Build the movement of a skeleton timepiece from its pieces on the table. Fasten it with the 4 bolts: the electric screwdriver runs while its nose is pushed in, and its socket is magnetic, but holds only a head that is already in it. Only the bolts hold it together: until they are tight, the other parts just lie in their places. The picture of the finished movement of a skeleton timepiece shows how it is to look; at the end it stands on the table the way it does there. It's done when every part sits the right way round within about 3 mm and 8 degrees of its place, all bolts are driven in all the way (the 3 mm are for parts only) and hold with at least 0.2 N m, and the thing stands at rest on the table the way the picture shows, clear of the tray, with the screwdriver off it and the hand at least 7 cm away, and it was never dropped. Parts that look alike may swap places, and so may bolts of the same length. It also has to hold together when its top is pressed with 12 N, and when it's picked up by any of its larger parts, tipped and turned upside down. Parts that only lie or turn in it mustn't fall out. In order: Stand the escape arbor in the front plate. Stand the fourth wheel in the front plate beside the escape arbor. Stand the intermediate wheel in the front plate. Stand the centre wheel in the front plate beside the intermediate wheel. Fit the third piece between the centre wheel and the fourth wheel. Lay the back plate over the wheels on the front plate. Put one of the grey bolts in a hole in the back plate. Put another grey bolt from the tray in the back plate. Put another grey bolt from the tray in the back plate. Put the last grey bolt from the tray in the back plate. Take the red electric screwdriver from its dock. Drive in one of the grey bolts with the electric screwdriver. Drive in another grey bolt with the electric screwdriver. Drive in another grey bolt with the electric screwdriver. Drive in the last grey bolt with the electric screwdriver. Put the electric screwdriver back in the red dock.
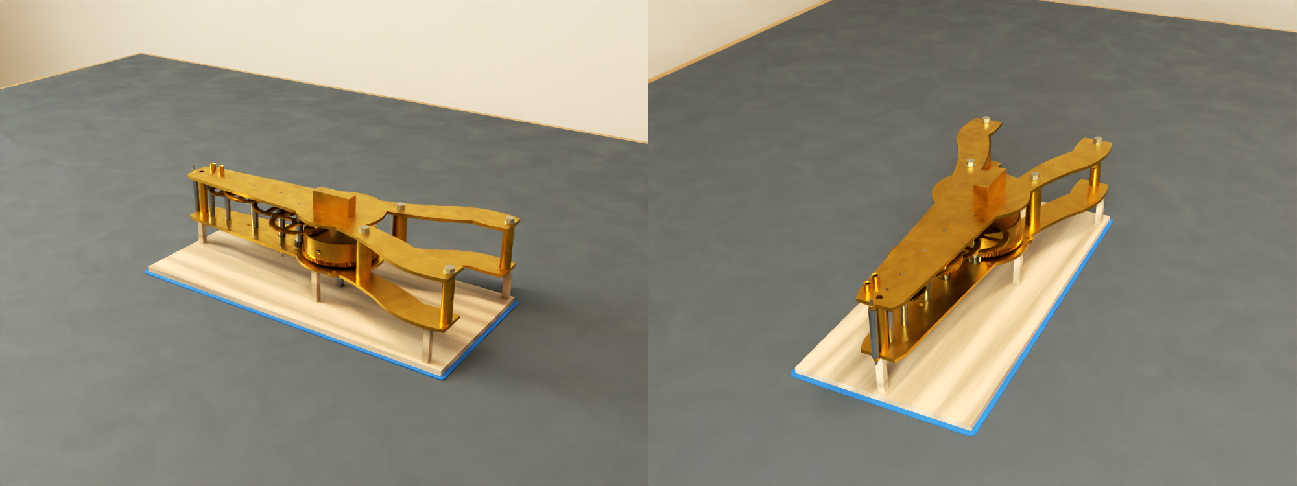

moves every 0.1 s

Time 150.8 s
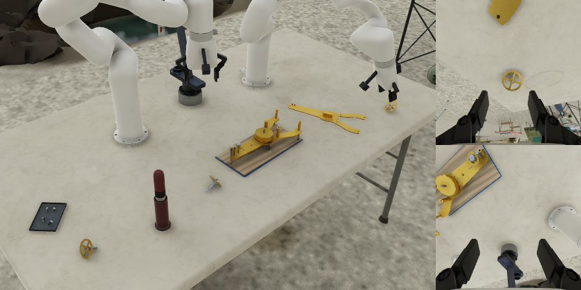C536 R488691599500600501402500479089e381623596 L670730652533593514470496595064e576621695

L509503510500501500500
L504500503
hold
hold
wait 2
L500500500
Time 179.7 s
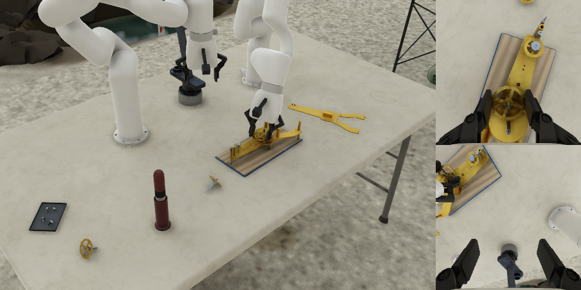C536 R488691599500600501402500479089e381623596 L539734581480590462411499546053e554618683

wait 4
L498499499
hold
L499500500
L501501502
hold
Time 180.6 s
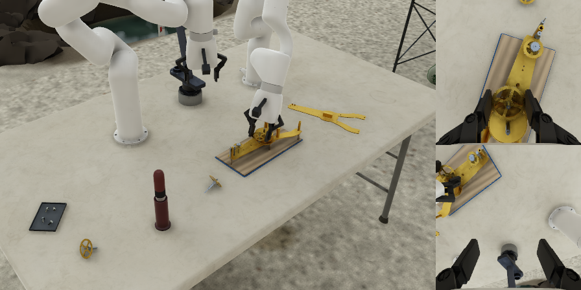C536 R488691599500600501402500479089e381623596 L539734581480590462411499546053e554618683

hold
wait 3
L501500500
L501500499
L502500499
L501500499
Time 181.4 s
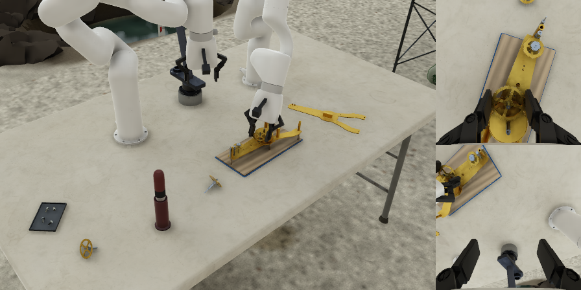C536 R488691599500600501402500479089e381623596 L539734581480590462411499546053e554619683

hold
hold
hold
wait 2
L499499502
L498499502
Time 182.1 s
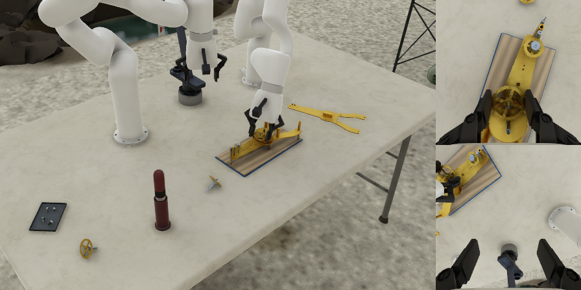C536 R488691599500600501402500479089e381623596 L539734581480590462411500546053e554618683

L499500500
L501502499
hold
hold
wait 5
L500501500
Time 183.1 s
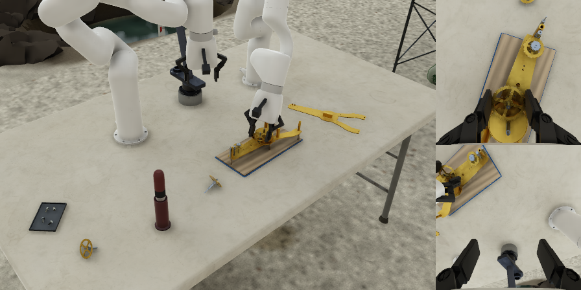C536 R488691599500600501402500479089e381623596 L539734581480590462411499546053e554619682

hold
L500502500
hold
L499502500
hold
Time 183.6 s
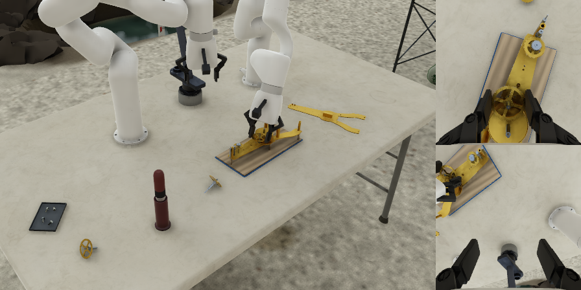C536 R488691599500600501402500479089e381623596 L539735581480590462411499546053e554619682

hold
L500501501
L500502501
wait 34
L500500500
L500498500
L501497500
L501497500
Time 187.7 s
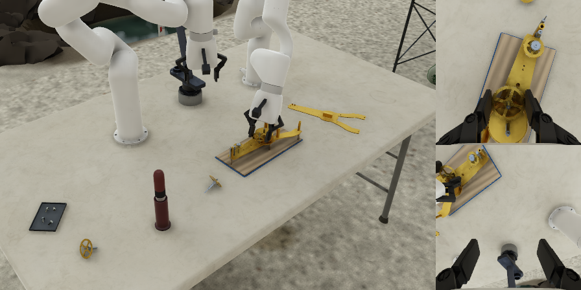C536 R488691599500600501402500479089e381623596 L539735581480590462411499546053e554619682

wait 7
L500501500
L500502500
hold
L500501501
L500502501
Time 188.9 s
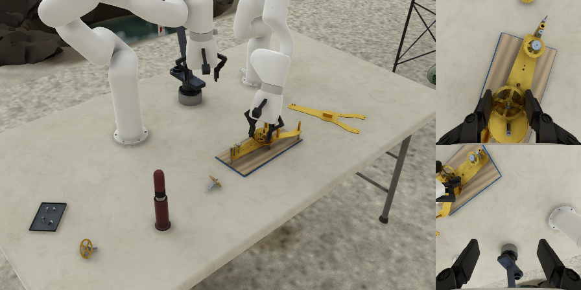C536 R488691599500600501402500479089e381623596 L539735581480590462411500546053e554619682

hold
hold
hold
L500501501
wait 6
Le507501499
hold
L500501500500500500500
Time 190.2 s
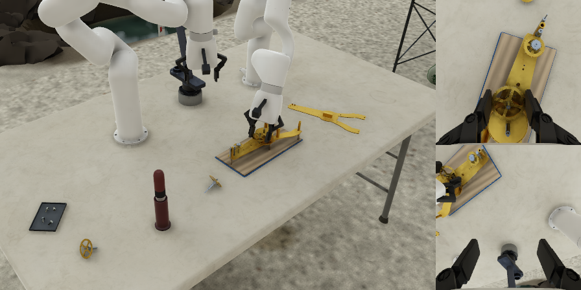C536 R488691599500600501402500479089e381623596 L539735581480590462411500546053e556619682

hold
hold
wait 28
L500502500
L500503500
L501503500
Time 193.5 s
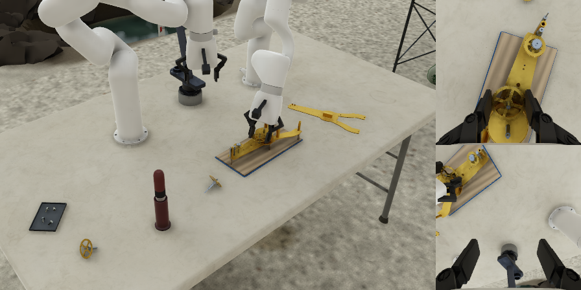C536 R488691599500600501402500479089e381623596 L539736581480590462411500546053e556619682

L500502500
L500503500
hold
hold
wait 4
L501503501500500500515
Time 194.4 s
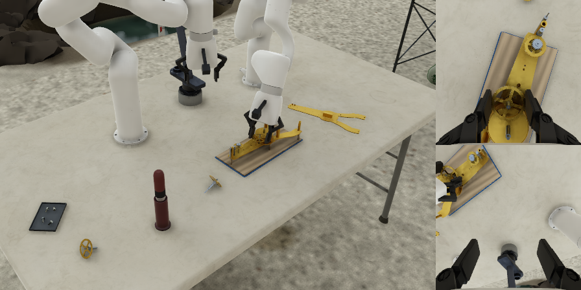C536 R488691599500600501402500479089e381623596 L539736581480590462411500546053e556619681

L501503501500500500508
hold
hold
L499499499
hold
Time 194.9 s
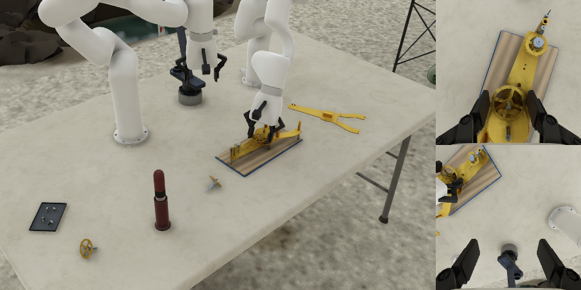C536 R488691599500600501402500479089e381623596 L539737581480590462411500546061e557620681

hold
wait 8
L500497500
L500492500
L500486500
L501482500
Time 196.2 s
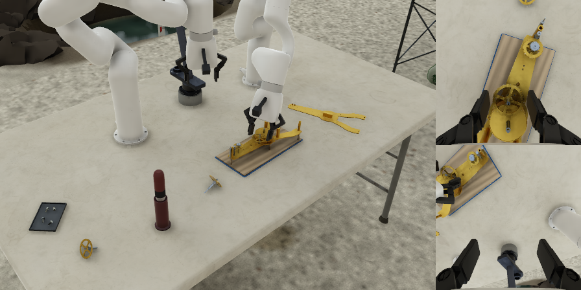C536 R488691599500600501402500479089e381623596 L539733581480590462411500546061e555618683

L500482500
L500483499
L500487500
L500491500
hold
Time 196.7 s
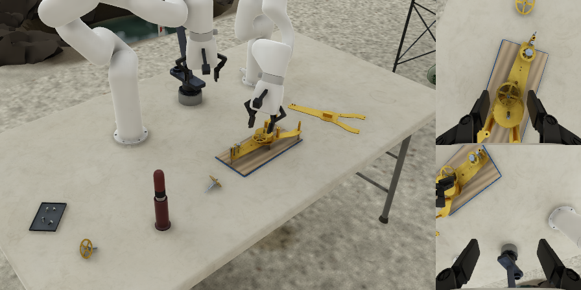C536 R488691599500600501402500479089e381623596 L539726581480590462411500546061e552616689

hold
hold
L500500500
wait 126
R500500500500499500500
R501502496501496501500 L504497501
R502505492502492501497 L509493501
R504509485503487502500 L518487502
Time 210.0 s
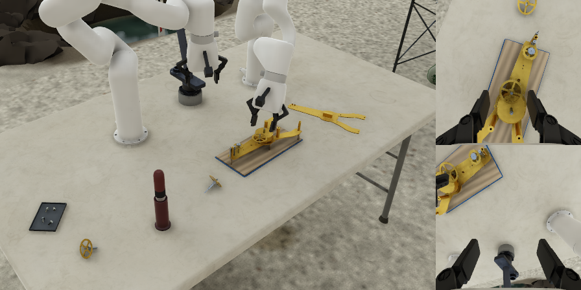C536 R488693597499600503404500471086e382622595 L542723581480590462411500546061e552615690

R505513480504481503495e515493490 L524483505
R506515478504478503500 L533477506
R506515477504478504500 L537474508
R505516476503478505500 L537475507
R505517475503477505496 L532479508
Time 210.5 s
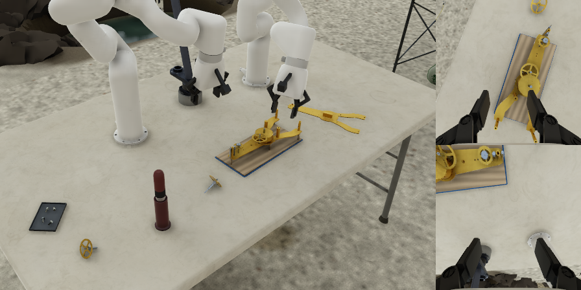C536 R492701584488599507425496435082e394617592 L560711585480590462411500546061e547613699

R506517476503477505500 L524483506
R507515475502477505500 L521486504
R507515475502477505500 L515491503
R507516475501477505496 L511493501
R507517475501477505500
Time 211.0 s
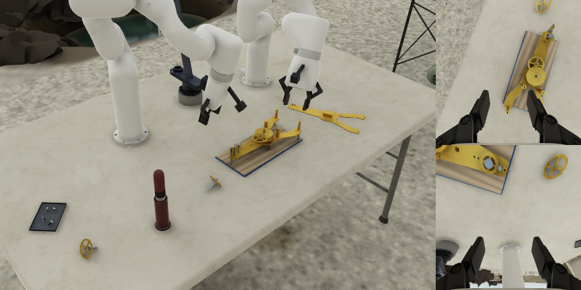C536 R496710570476597503460493408076e411613592 L568705587480590462411500546061e545612701

R508517475500477506500
R507517474499476506500 L500500500
R507516476499476506496
R507516476499477506500
R508516474498476505500
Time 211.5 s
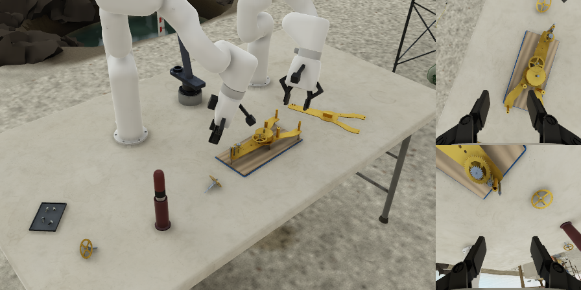C536 R500719557466594490505491401072e430612596 L569705587480590462411500546061e545612701

R508516473497477505497
R508515473497477505495
R508515475497476505500
R508514475496477504500
R507513479496479503500e514504505
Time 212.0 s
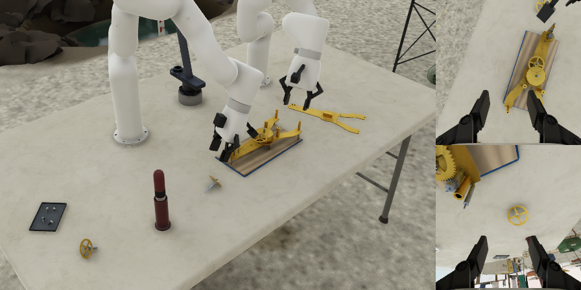C536 R504727542466589470547488413067e443615599 L568705587480590462411500546061e545612701

R505511483497483502500
R503508488497487502500
R501506492498491501503
R501503496499496500503
R500501499499499500503
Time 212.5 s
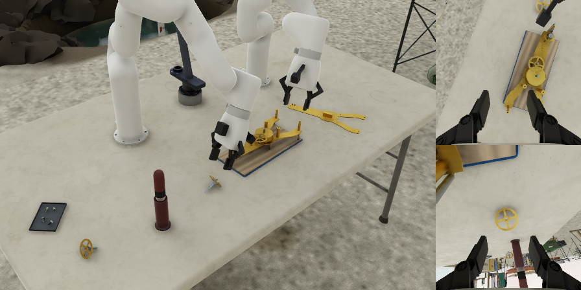C536 R505730537470587461562487422069e446616600 L569705587480590462411500546061e545612701

R501500501500500499503
R500500501500500499495
R499499500500500500500
R500500500
hold
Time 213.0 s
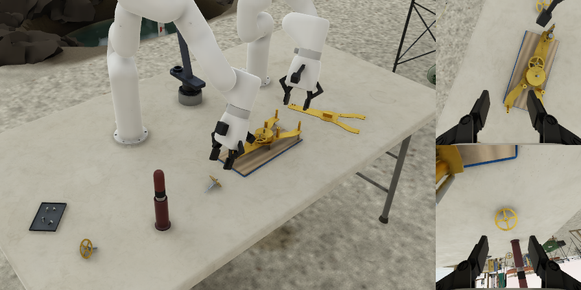C536 R506730537470587461562486422065e446616600 L569705587480590462411500546061e545612701

R500500500
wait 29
R499503500
R499507499
R497513497
R497520495
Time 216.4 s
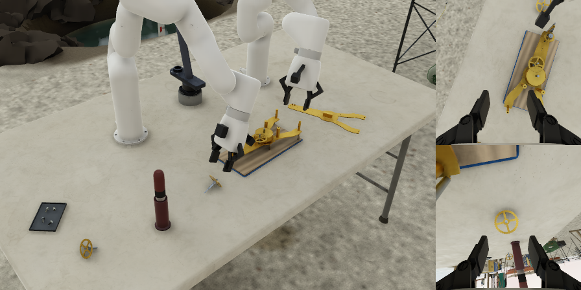C536 R505733537470587461562486422065e448617601 L569705587480590462411500546061e545612701

R495524494500500499500
R495523495
R496518495
R496515496
R496511496
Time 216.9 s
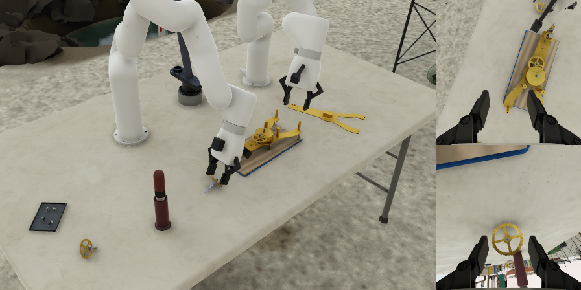C536 R503744534471587461561486422065e456620601 L569705587480590462411500546061e545612701

R497508497
R499505497
hold
hold
hold
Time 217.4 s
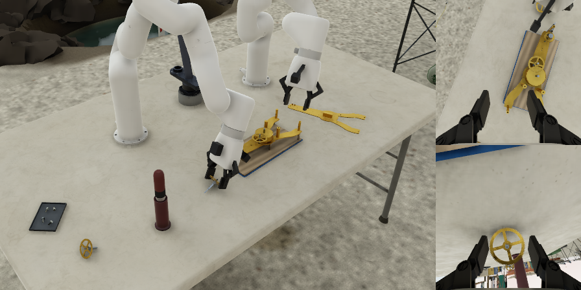C536 R502746533471587461561486422065e458621601 L569705587480590462411500546061e545612701

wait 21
R500500501
R499499502
hold
R500500500
hold
hold
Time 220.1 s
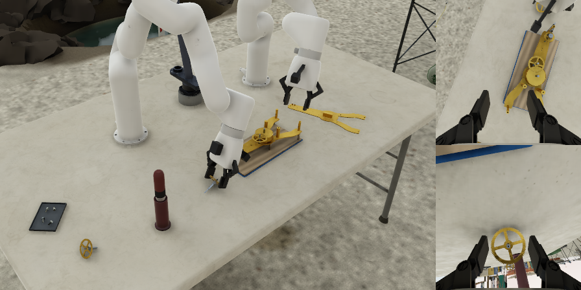C536 R502746533471587461561486422065e457621601 L569705587480590462411500546061e545612701

hold
R500500500499500500460
R500500500499500500460
R500500500500500500460
R499500500500500500460
R500500500500500500460
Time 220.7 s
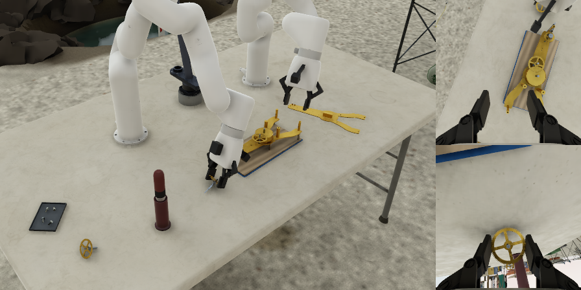C536 R502746533471587461561485422054e457621601 L568705587480590462411500546061e545612701

R500500500500500500490
R500500500500500500490
R500500500500500500490
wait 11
R499496500
R499491500
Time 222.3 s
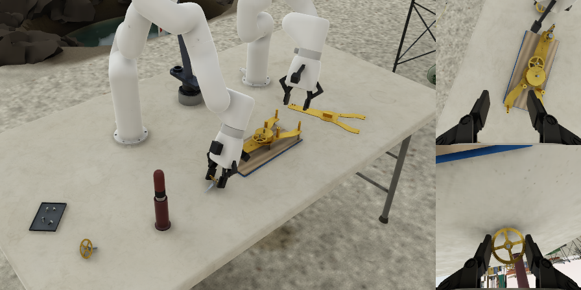C536 R502746534471587460562485423053e457620601 L568705587480590462411500546061e545612701

R500484499
R500479499
R501477499
R501479499
R501484500
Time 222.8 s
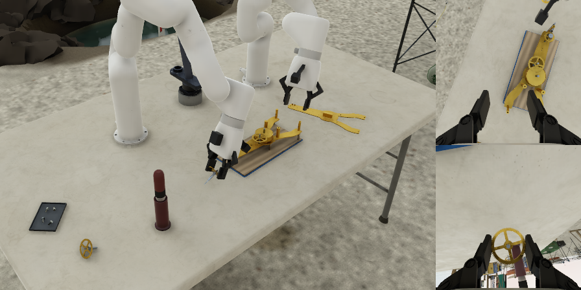C536 R502736533472587460562485423053e448617599 L569705587480590462411500546061e545612701

R500489500
R500495500
hold
hold
hold
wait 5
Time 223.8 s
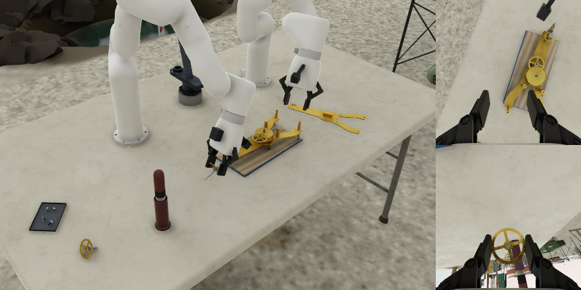C536 R502733533471587461562485423053e446616599 L568705587480590462411500546061e545612701

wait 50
R500499501
R502496504502500498500
R505491508504501496500
R509482515507502492500
R513474524510501488500
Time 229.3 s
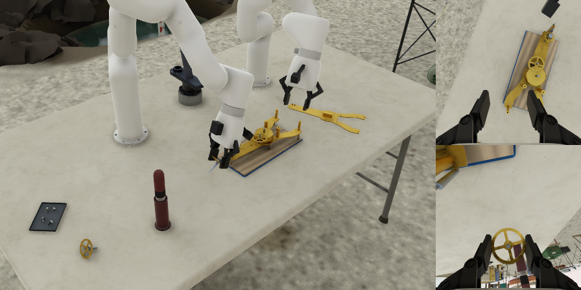C536 R505727538479592468559486421053e440614598 L568705587480590462411500546061e545612701

R517466529513501485500
R519462533515502483500
R522463533517502481500e456499487
R524470534519501480500
R527482539521501477500
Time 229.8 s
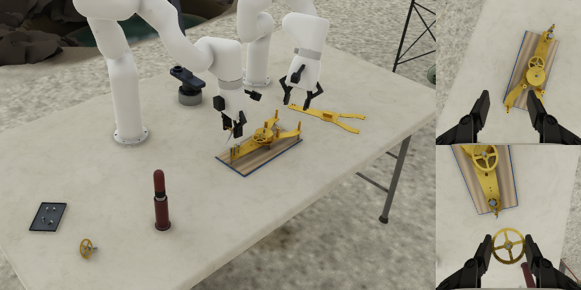C536 R516709556512599498553491416053e416612591 L569705587480590462411500546061e545612701

R529496542521501476500
R527508543521500475500e486506480
R526512539520500474500
R519520530515500480500
R512526520509500487500
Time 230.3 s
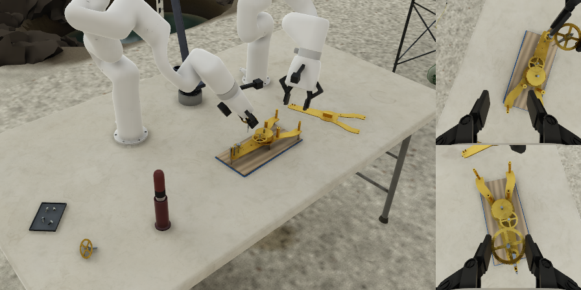C536 R529715576548583529552500415053e411615580 L569705587480590462411500546061e545612701

R505529510505501493500
R501528503
R500521500
R500514500
R499508500499500500500
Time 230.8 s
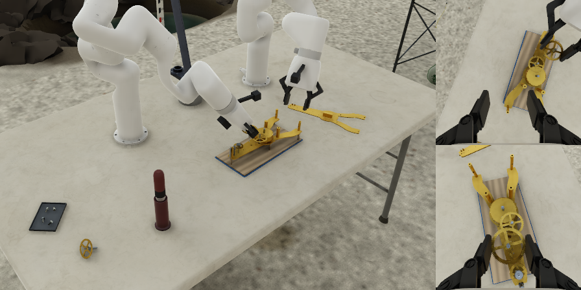C536 R530726578551580531551501414053e418618571 L568705587480590462411500546061e545612701

hold
hold
hold
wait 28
R503502500
R506505501
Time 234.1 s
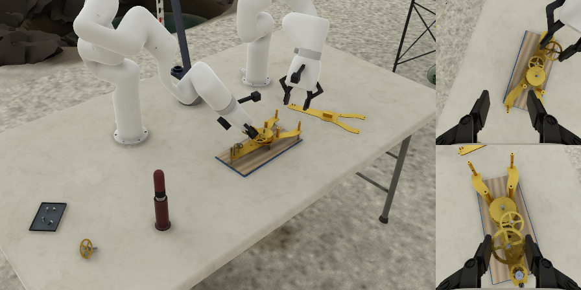C536 R530726578551580531552500414053e419619570 L569705587480590462411500546061e545612701

R506506500
R505506500
R503505500
hold
hold
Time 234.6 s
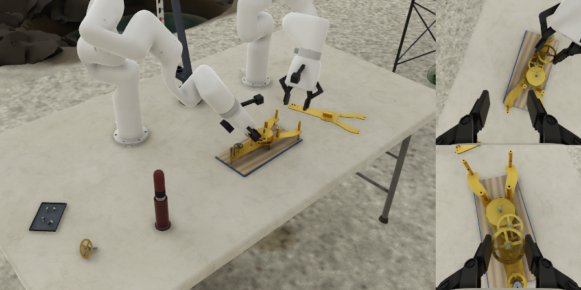C536 R532729578551580531551500414053e423620568 L568705587480590462411500546061e545612701

hold
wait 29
R499499501
R499499502
R500501501
hold
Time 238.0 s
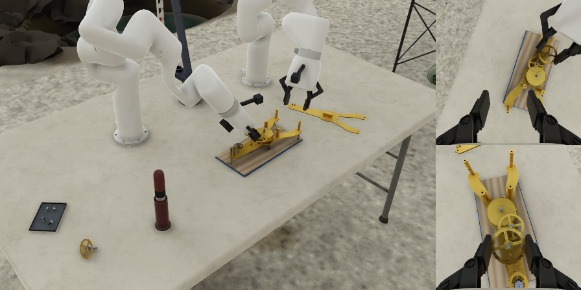C536 R532729578551580531551500414053e423620568 L569705587480590462411500546061e545612701

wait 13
R500499499
hold
hold
hold
hold
hold
hold
hold
R500501500
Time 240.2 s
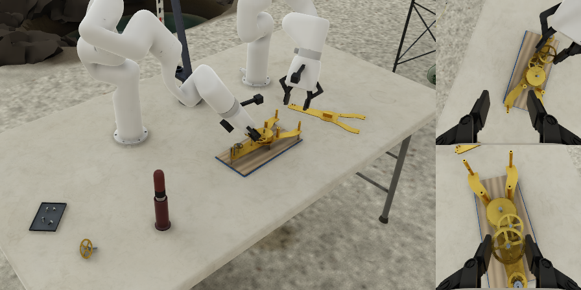C536 R532729578551580531551500414053e423620568 L569705587480590462411500546061e545612701

R500502500
R500503500
R500503500
R500502500
R500502500
